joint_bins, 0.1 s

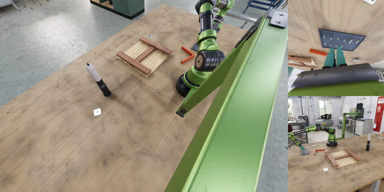R joints 51 69 -60 67 2 129 96, 96 -427 57, -1 51 -86, -94 -30 -16, 10. Camera 19 449 527, 29 -37 -88, -79 -61 0

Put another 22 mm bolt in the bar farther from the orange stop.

125 131 118 138 142 118 140 28
